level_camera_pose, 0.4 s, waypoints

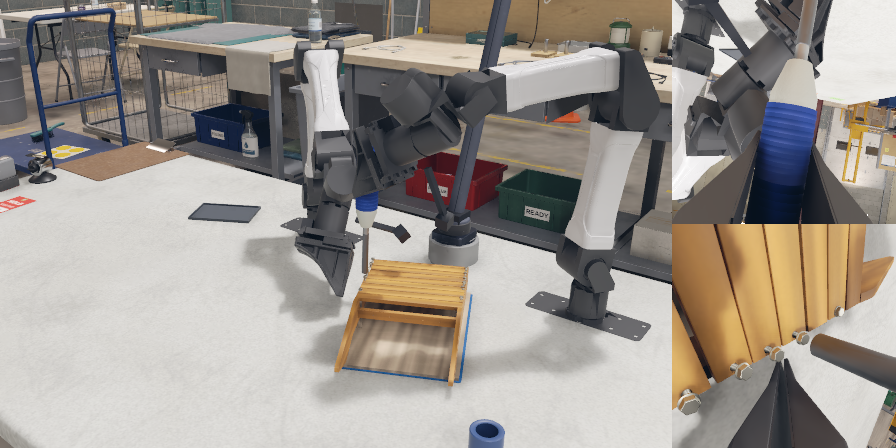R -2 574 1091, -23 77 -60, -11 -63 -77, 3. L 42 387 1081, -66 46 59, -66 0 -75, 37. Camera 618, -1 38 92, 100 2 0
R500644523477577440489437423003 L511597520434546559434500425037

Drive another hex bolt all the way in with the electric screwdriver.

R500644523477577440489437423002 L510598520434546559434502425027
